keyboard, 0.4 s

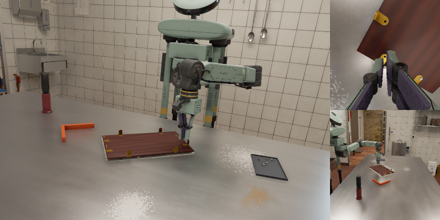R 104 347 851, 1 100 -1, -78 2 63, 5. Base. Camera 403, 2 29 96, 100 -8 0

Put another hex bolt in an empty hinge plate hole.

> a4 f14 s5 x4
